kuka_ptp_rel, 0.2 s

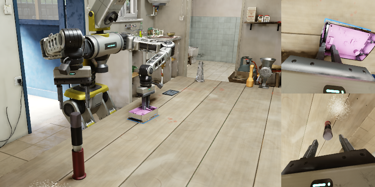R joints 113 70 -102 41 -92 102 21, 396 -653 264, 0 -1 -100, -78 -62 0, 70. L joints 84 16 -108 110 -103 73 88, 330 7 39, 1 -2 -100, -16 -99 1, 19. Torso joints 375. Base. Camera 967 -1302 553, -44 85 -29, 89 46 1

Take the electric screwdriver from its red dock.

R: PTP_REL {A1 0.02, A2 0.05, A3 0.00, A4 0.07, A5 -0.01, A6 0.00, A7 0.02}
L: PTP_REL {A1 1.82, A2 0.51, A3 1.66, A4 1.40, A5 2.15, A6 1.55, A7 0.08}
